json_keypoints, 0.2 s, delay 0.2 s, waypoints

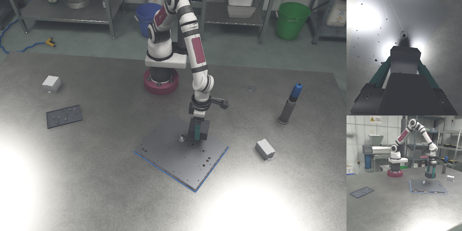R 339 195 86, 0 1 -100, -99 12 0, 66. Camera 1034 167 965, -65 -7 -76, -10 99 0
{"arm": {"points": [338.0, 193.2, 206.5, 381.1, 189.6, 86.6, 295.9, 199.8, 86.4]}}

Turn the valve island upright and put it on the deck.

{"arm": {"points": [389.0, 118.1, 205.4, 425.3, 104.7, 85.7, 354.6, 131.6, 85.1]}}
